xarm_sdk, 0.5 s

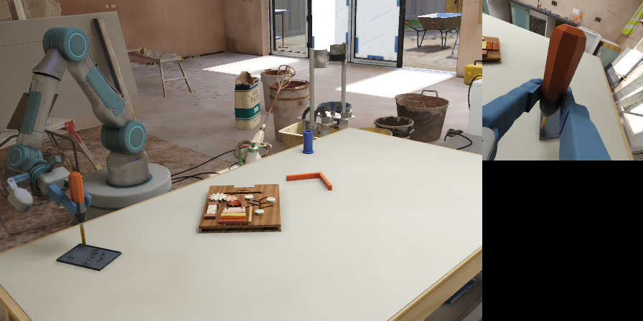R 395 -372 135, 91 13 -39, 15 -99 1, 33. Base. Camera 1688 -878 713, -71 62 -34, 67 74 -5
arm.set_servo_cartesian([395.0, -371.9, 135.4, 178.7, -67.1, 9.7])
arm.set_gripper_position(315)
base.move(0.0, 0.0, 0.0)

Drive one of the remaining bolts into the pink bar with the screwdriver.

arm.set_servo_cartesian([400.5, -370.2, 144.1, 179.5, -64.3, 8.9])
arm.set_gripper_position(185)
